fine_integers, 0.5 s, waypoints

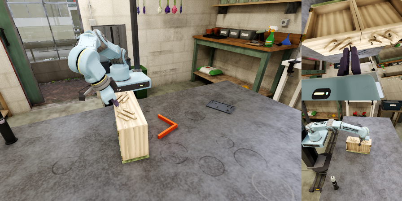R 702 -172 213, -4 42 -91, -100 3 6, 6. Base. Camera 1271 -265 521, -81 35 -48, 41 91 -2
70170,-17212,21339,-19601,20468,4901,583,0,0,0

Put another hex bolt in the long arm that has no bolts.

70195,-17473,20538,-19547,20445,4966,0,2,1,0
